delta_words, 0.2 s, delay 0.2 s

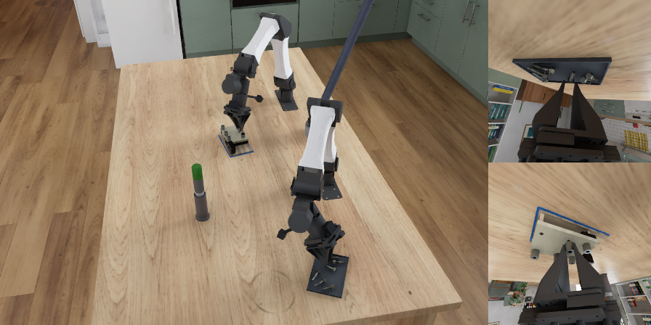R -53 1007 1575, -20 93 -32, 85 0 -53, 14. L 193 1031 897, 49 77 -40, 63 0 78, 17. Camera 1064, -2 60 80, 100 4 0

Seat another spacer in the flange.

R left 1 down 6 near 1 tipaway 1 ccw 1 close 5 L down 15 near 1 tipaway 0
